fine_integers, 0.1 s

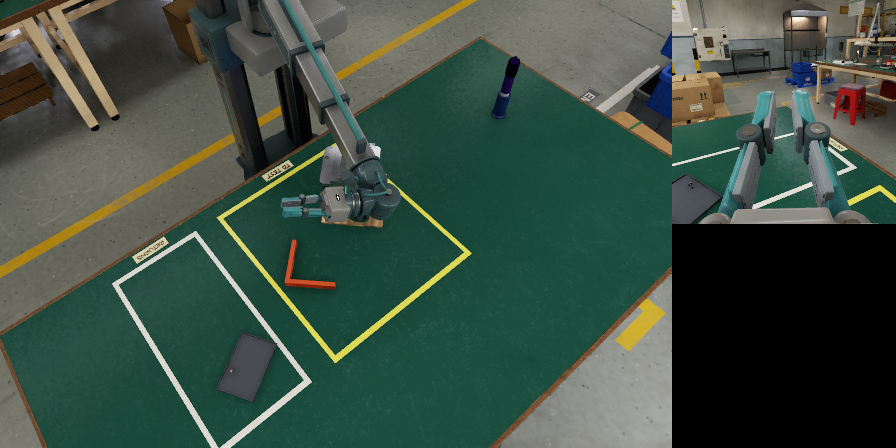R 689 -387 275, -41 -88 25, -90 43 0, 13. Base. Camera 1283 -668 1185, -45 31 -84, 62 78 -5
68917,-38675,27530,7409,-11636,9518,1310,0,0,0

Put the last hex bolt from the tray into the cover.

68925,-38582,27535,7406,-11633,9534,1310,152,-3823,15
